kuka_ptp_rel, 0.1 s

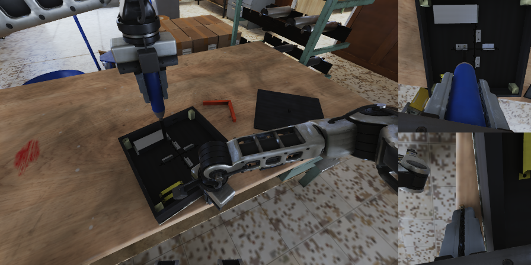R joints 69 22 -104 113 -117 79 -32, 301 -35 772, 0 0 -100, 79 61 0, 3. L joints 100 29 -85 95 -80 99 -93, 445 96 1036, 0 0 -100, 34 -94 0, 31. Torso joints 396. Base. Head -1 48. Camera 119 -1 1267, 67 -1 -75, -1 -100 0

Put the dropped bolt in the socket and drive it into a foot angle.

R: PTP_REL {A1 -0.04, A2 -0.26, A3 0.03, A4 -0.09, A5 -0.01, A6 0.08, A7 0.16}
R: GRIP(6.6)
L: GRIP(0.5)
